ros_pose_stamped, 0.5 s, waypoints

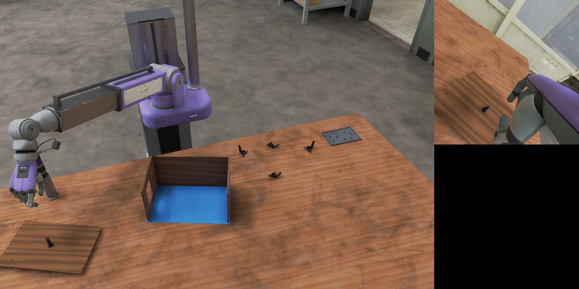R 666 -512 177, -1 0 -100, 96 -27 -1, 12, tips 17 26 105, 17 71 108, 7 35 85, -9 31 77, -18 32 69. Base. Camera 1567 -169 1031, -74 20 -64, 29 96 -3
pose: {position: {x: 0.6662, y: -0.5122, z: 0.1771}, orientation: {x: -0.796, y: -0.605, z: 0.003, w: 0.004}}
gripper: {position: 0.0121}
thumb: {thumb_x: 0.0168, thumb_y: 0.0258, thumb_z: 0.1048}
index: {index_x: 0.0167, index_y: 0.0707, index_z: 0.1080}
middle: {middle_x: 0.0067, middle_y: 0.0350, middle_z: 0.0853}
ring: {ring_x: -0.0087, ring_y: 0.0311, ring_z: 0.0771}
little: {little_x: -0.0182, little_y: 0.0317, little_z: 0.0694}
base: {forward: 0.0000, left: 0.0000, turn_left: 0.000}

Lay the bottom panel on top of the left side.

pose: {position: {x: 0.7157, y: -0.5280, z: 0.0617}, orientation: {x: -0.837, y: -0.547, z: 0.001, w: 0.002}}
gripper: {position: 0.0107}
thumb: {thumb_x: 0.0179, thumb_y: 0.0270, thumb_z: 0.1036}
index: {index_x: 0.0172, index_y: 0.0687, index_z: 0.1049}
middle: {middle_x: 0.0066, middle_y: 0.0358, middle_z: 0.0864}
ring: {ring_x: -0.0087, ring_y: 0.0315, ring_z: 0.0777}
little: {little_x: -0.0176, little_y: 0.0321, little_z: 0.0705}
base: {forward: 0.0000, left: -0.0001, turn_left: 0.000}
